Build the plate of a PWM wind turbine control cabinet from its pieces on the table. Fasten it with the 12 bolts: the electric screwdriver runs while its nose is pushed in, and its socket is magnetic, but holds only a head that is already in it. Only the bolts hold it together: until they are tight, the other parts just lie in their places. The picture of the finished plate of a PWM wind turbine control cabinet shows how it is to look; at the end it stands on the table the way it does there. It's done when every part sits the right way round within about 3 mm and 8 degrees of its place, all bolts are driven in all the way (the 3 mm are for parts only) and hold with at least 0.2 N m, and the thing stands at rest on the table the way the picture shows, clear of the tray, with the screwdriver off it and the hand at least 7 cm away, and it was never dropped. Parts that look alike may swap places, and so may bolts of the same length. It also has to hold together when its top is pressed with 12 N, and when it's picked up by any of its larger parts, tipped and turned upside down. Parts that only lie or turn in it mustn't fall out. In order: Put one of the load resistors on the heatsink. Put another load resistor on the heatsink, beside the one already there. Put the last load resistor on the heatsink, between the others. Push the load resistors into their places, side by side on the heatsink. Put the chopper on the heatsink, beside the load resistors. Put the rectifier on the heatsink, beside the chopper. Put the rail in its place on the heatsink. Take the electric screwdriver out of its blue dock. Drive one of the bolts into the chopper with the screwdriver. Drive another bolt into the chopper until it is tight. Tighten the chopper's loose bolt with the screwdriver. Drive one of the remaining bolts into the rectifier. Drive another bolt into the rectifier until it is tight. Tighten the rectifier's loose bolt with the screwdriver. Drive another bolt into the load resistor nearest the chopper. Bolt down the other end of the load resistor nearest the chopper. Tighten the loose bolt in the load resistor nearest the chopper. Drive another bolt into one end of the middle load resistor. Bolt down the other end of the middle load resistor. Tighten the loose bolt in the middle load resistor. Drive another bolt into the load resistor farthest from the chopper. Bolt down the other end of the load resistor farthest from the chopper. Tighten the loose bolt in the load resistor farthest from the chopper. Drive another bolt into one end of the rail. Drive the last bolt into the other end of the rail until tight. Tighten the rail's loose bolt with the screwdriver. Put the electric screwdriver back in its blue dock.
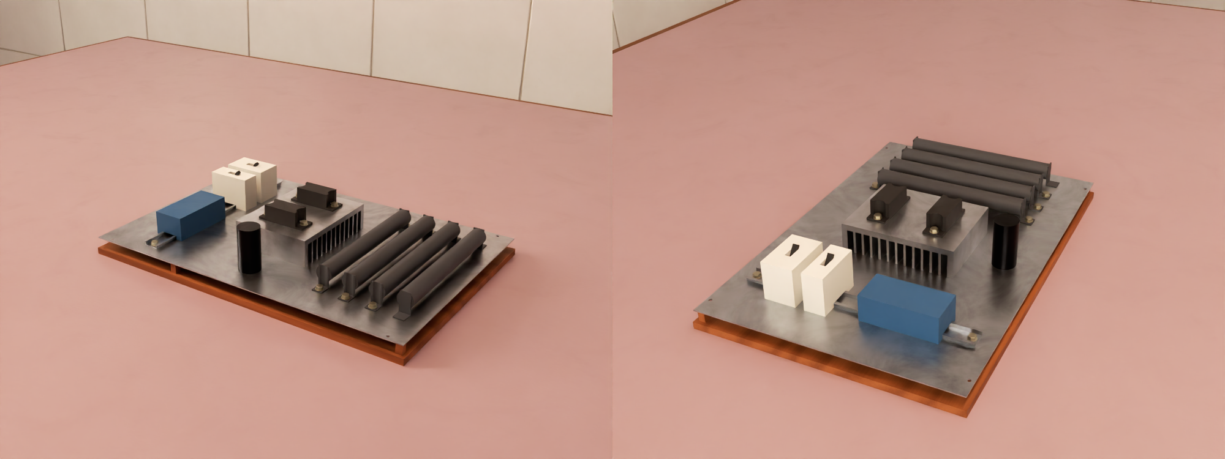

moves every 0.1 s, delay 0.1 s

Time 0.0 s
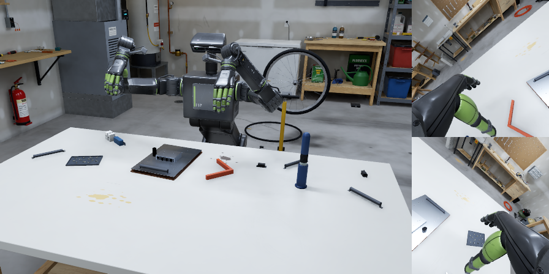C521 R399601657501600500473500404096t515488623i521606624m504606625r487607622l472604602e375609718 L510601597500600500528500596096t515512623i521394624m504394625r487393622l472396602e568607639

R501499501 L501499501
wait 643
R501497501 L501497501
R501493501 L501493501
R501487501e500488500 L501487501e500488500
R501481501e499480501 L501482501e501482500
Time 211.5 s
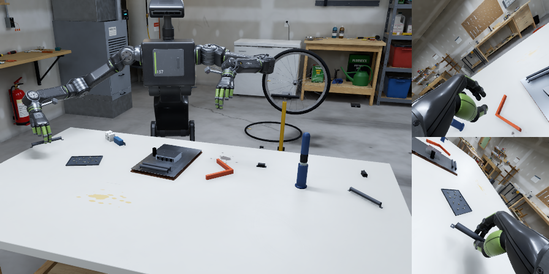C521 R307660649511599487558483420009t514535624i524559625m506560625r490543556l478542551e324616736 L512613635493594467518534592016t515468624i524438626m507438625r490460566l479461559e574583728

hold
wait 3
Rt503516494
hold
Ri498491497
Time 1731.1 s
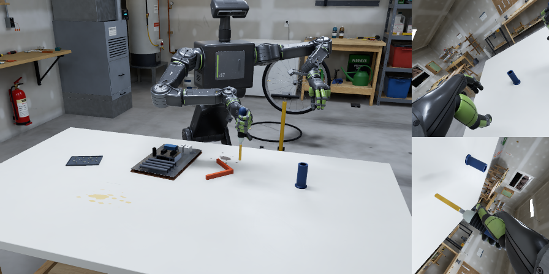C521 R522623580460531413592517464000t564597577i521538582m506536576r489536574l472542573e444601638 L617615638503594466490534594060t515491624i524415626m506416625r490460566l479461560e647562745

B471451482
B468447480
B466444479
B464442479
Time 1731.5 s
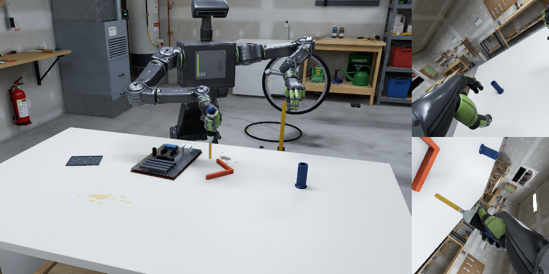C521 R489623584456531416590517459000t564597577i521538582m506536576r489536574l472542573e415601647 L587615637501594466495534594060t515491624i524415626m506416625r490460566l479461560e623562742

B464440478
B463439478
B462439477
B463439477
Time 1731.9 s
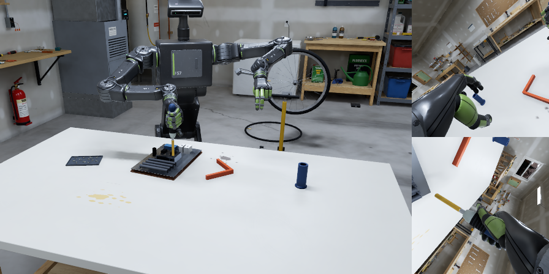C521 R449623592450531419587517453000t564597577i521538582m506536576r489536574l472542573e379601659 L550615638499594466501534594060t515491624i524415626m506416625r490460566l479461560e593562741

B463440478
B464442479
B465443479
B468446480
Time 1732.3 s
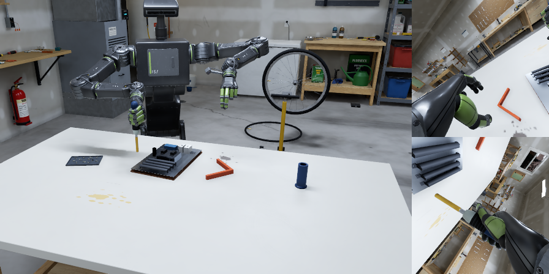C521 R409623603445531422584516448000t564597577i521538582m506536576r489536574l472542573e344601675 L512615642497594466507534594060t515491624i524415626m506416625r490460566l479461560e563562741

B470450482
B472453483
B474458484
B478463486
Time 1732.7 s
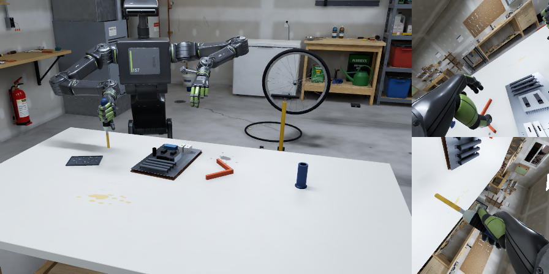C521 R375623614441531426580516443000t564597577i521538582m506536576r489536574l472542573e315601689 L481615647495594467513534593060t515491624i524415626m506416625r490460566l479461560e537562743

B481468488
B484474491
B488480493
B492486495
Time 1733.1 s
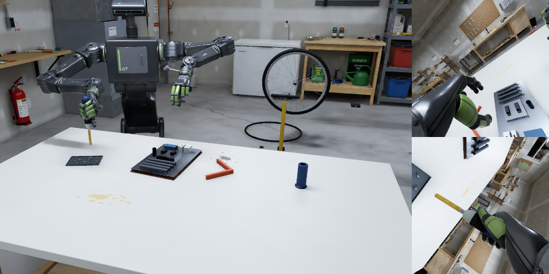C521 R354623622438531428578516440000t564597577i521538582m506536576r489536574l472542573e297601700 L461615652494594467516534593060t515491624i524415626m506416625r490460566l479461560e521562745

B496492497
hold
hold
hold
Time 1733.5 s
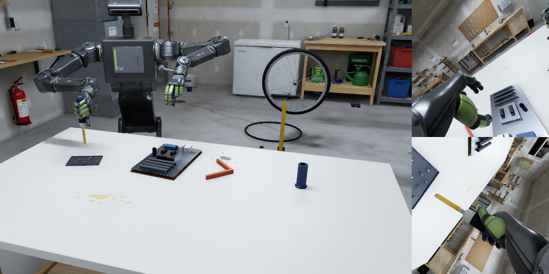C521 R348623625437531428578516439000t564597577i521538582m506536576r489536574l472542573e292601703 L456615653493594467517534593060t515491624i524415626m506416625r490460566l479461560e516562746

hold
hold
hold
hold
